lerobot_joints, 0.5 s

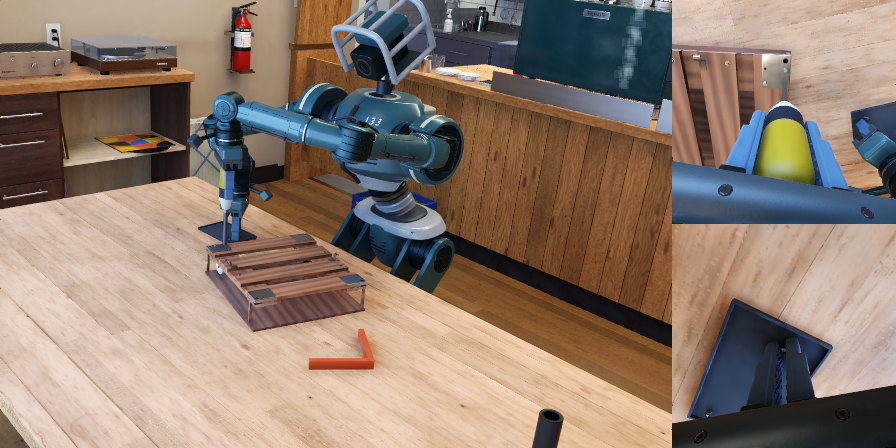R joints 68 49 -84 119 -108 88 -64, 375 -176 15, 1 0 -100, 72 69 0, 6. L joints 101 3 -87 62 -82 98 -144, 519 -23 215, 0 1 -100, -41 -91 0, 35. Torso joints 304. Base. Camera 1506 1363 803, -65 -66 -36, -73 68 8
{"right_j1.pos": 67.8, "right_j2.pos": 49.4, "right_j3.pos": -83.5, "right_j4.pos": 119.5, "right_j5.pos": -107.5, "right_j6.pos": 87.9, "right_j7.pos": -64.3, "right_grip.pos": 6, "left_j1.pos": 100.9, "left_j2.pos": 2.6, "left_j3.pos": -87.3, "left_j4.pos": 61.6, "left_j5.pos": -81.7, "left_j6.pos": 98.3, "left_j7.pos": -144.3, "left_grip.pos": 32, "t1.pos": 304.4, "forward.pos": 0.0, "left.pos": 0.0, "turn_left.pos": 0.0}

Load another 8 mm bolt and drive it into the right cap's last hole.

{"right_j1.pos": 67.9, "right_j2.pos": 49.3, "right_j3.pos": -83.5, "right_j4.pos": 119.4, "right_j5.pos": -107.5, "right_j6.pos": 87.9, "right_j7.pos": -64.3, "right_grip.pos": 0, "left_j1.pos": 100.4, "left_j2.pos": 2.7, "left_j3.pos": -87.5, "left_j4.pos": 61.8, "left_j5.pos": -81.9, "left_j6.pos": 98.0, "left_j7.pos": -144.4, "left_grip.pos": 0, "t1.pos": 304.1, "forward.pos": 0.1, "left.pos": 0.0, "turn_left.pos": 0.0}
